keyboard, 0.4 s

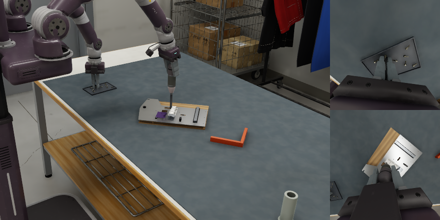R 50 645 1654, 21 97 14, 60 -1 -80, 36. L -338 830 1905, 0 100 -6, 100 0 4, 9. Base. Camera 845, 1 45 89, 100 -2 0

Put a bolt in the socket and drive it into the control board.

R> x9 L> w1 x7
